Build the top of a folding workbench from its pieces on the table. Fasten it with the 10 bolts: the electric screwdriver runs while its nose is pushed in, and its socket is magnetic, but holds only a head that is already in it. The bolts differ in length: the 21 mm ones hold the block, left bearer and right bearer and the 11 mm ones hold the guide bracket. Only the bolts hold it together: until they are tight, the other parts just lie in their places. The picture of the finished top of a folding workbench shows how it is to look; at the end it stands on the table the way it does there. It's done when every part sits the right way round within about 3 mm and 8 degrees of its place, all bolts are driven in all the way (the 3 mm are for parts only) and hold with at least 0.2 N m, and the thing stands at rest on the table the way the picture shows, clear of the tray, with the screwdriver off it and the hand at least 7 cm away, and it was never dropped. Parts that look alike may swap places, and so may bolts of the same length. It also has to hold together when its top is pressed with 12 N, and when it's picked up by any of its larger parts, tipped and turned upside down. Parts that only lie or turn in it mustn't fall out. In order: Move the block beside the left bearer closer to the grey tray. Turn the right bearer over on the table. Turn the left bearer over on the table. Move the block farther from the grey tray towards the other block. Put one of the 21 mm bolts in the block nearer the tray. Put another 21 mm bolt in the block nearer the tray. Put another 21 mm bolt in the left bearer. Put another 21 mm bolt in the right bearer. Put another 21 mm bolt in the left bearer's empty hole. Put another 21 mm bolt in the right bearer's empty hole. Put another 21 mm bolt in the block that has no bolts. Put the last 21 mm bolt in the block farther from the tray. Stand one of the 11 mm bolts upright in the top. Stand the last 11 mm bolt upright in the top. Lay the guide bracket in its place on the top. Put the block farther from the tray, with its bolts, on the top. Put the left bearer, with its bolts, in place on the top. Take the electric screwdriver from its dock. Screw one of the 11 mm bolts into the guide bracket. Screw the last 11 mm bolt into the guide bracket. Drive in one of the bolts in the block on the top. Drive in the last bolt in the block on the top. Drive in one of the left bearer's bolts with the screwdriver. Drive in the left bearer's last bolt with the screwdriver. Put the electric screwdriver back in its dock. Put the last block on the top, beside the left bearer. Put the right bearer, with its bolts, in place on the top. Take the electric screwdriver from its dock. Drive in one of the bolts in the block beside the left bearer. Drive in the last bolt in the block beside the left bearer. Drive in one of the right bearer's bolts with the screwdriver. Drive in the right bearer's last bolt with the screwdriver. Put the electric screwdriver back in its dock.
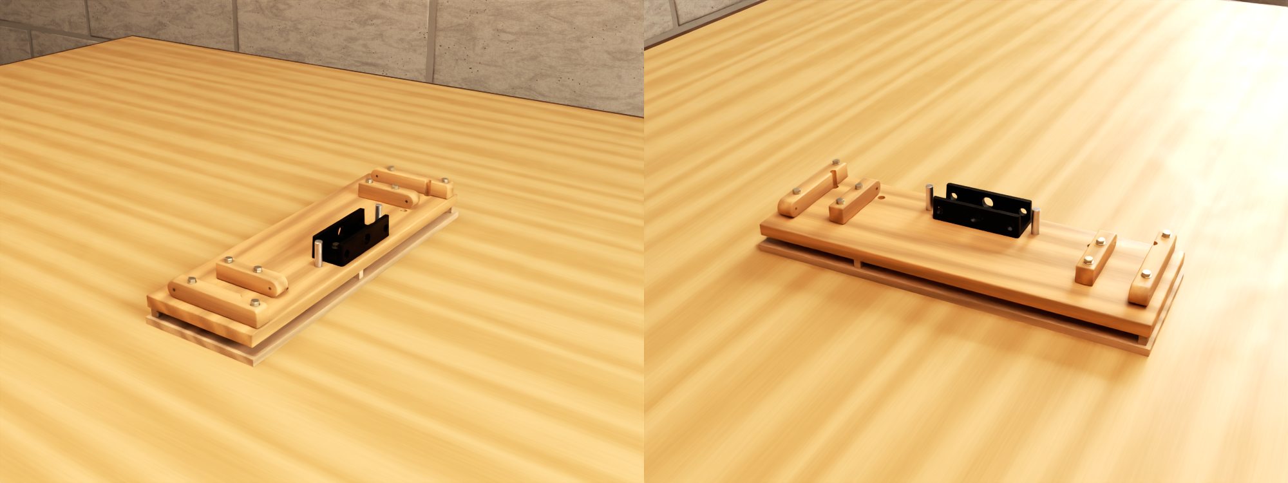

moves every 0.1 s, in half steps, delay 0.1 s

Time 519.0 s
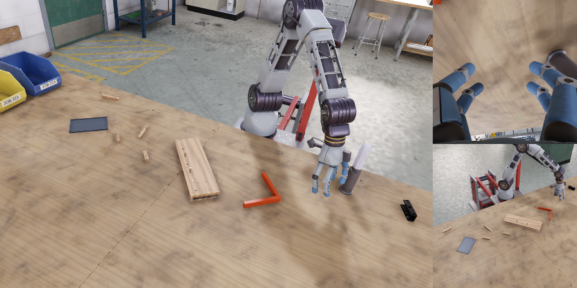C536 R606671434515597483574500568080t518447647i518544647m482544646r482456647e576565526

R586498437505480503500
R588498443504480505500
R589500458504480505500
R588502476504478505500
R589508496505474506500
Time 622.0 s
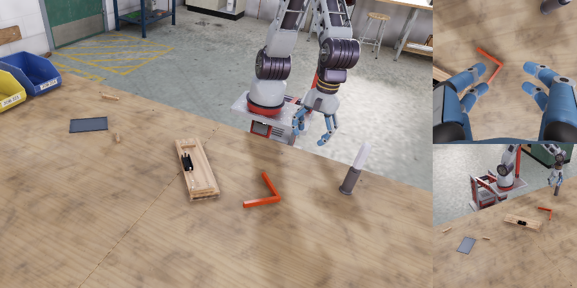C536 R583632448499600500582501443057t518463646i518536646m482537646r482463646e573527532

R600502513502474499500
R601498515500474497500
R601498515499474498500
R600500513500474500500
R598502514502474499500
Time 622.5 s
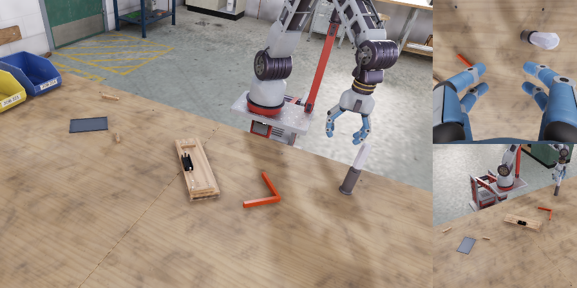C536 R610632451499600500593501464057t518463646i518536646m482537646r482463646e582528532

R587504510500478497500
R570506508500484497500
R547506504500490500500
R525504503500494500500
R510504503
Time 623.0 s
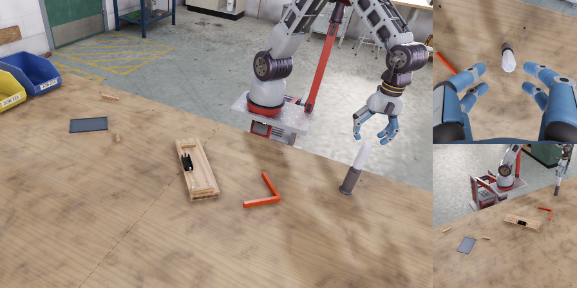C536 R630633454499600500598501481057t518463646i518536646m482537646r482463646e590530529

R503502500
hold
hold
hold
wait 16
R500504500
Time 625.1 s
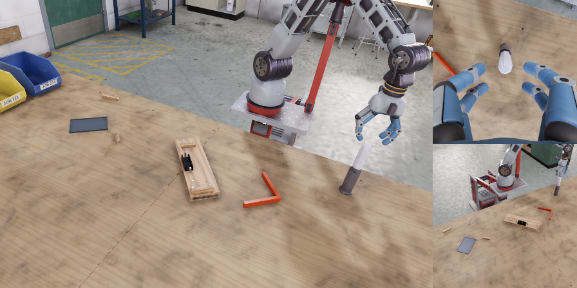C536 R632633454499600500598501482057t518463646i518536646m482537646r482463646e590530529

R500512500
R498528501
R497546502502500499500
R497562502
R500570503
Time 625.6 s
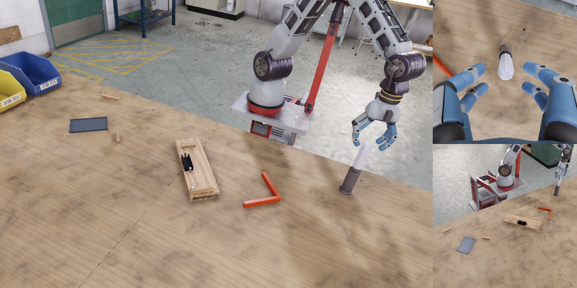C536 R631641454500600501598500482057t518463646i518536646m482537646r482463646e591531527

R501574504
R502574503
R502568503
R502558503
R501542502
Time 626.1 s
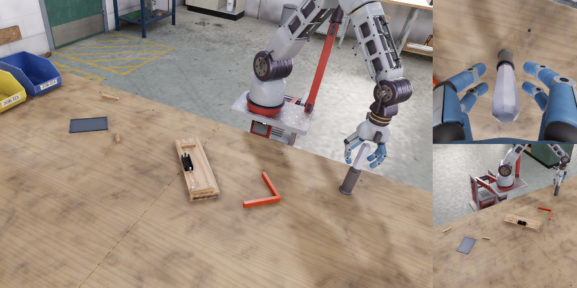C536 R632659455500600501598500482057t518463646i518536646m482537646r482463646e596536519

R499526498
R499510498
R499504498
hold
hold
hold
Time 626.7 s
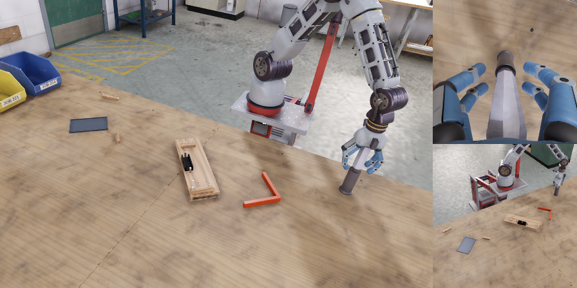C536 R632664455500600501598500482057t518463646i518536646m482537646r482463646e597538516

hold
hold
R502504496
R502508496
R500512497
R500500500
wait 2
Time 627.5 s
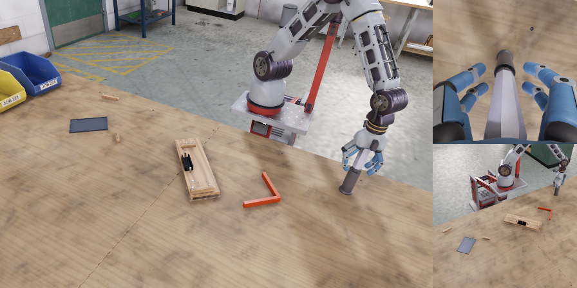C536 R632665454500600501598500482057t518463646i518536646m482537646r482463646e598539515

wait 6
Rt500502500i500498500m500498500r500502500
Rt500505500i500495500m500495500r500505500
hold
Rt500505500i500495500m500495500r500505500
Rt500505500i500495500m500495500r500505500
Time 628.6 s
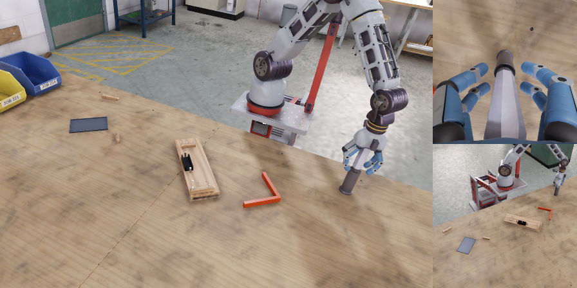C536 R632665454500600501598500482049t518468646i518533646m482533646r482467646e598539515

Rt500505500i500495500m500495500r500505500
Rt500505500i500495500m500495500r500505500
Rt500505500i500495500m500495500r500505500
Rt500505500i500495500m500495500r500505500
Rt500505500i500495500m500495500r500505500
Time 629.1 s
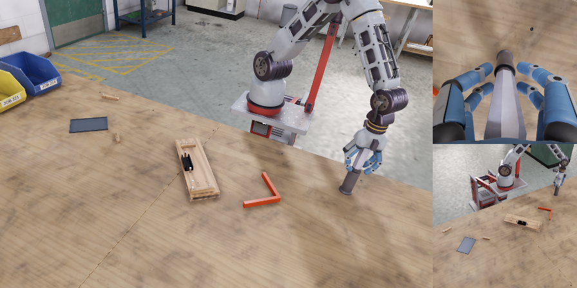C536 R632665454500600501598500482033t518476646i518525646m482525646r482475646e598539515

Rt500505500i500495500m500495500r500505500
Rt500504500i500495500m500495500r500505500
Rt500504500i500495500m500495500r500505500
Rt500504500i500495500m500495500r500505500
Rt500504500i500495500m500495500r500505500
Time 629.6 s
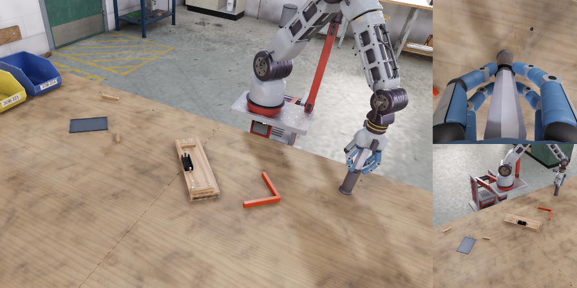C536 R632665454500600501598500482020t518482646i518518646m482519647r482481646e598539515

Rt500504500i500495500m500495500r500505500
Rt500504500i500495500m500495500r500505500
Rt500504500i500495500m500495500r500505500
Rt500505500i500499500m500495500r500505500
Rt500505500m500495500r500500499
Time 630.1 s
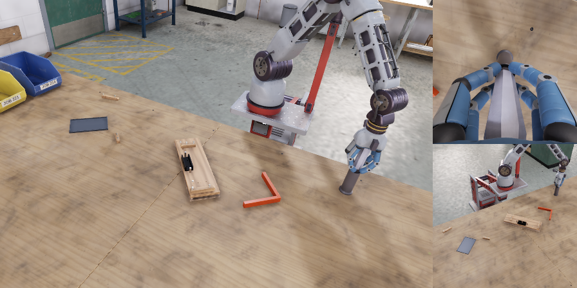C536 R632665454500600501598500482010t518488647i518513647m482512647r482487647e598539515

Rt500505500i500501500m500495500r500499500
Rt500506500m500494500
Rt500503498i500496498m500496498r500503499
Rt500514493i500480491m500480490r500519492
Rt500524486i500466481m500467479r500533481
Rt499529482i500461475m500461472r500538475
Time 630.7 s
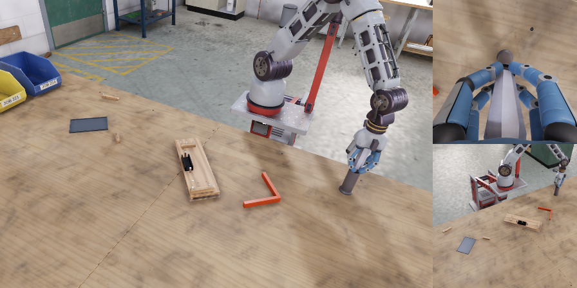C536 R632665454500600501598500482005t519491647i518512646m482509647r482489646e598539515

hold
R500496500
R500494500
R500484500m500464473
R501472502
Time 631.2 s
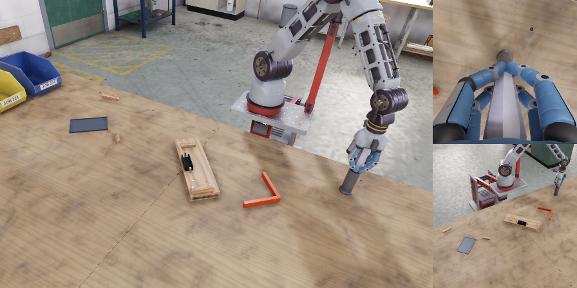C536 R632665454500600501598500482000t520496645i518508645m482505646r482493645e598539515

R500452500
R499436498
R499424498
R500422500
R499424498
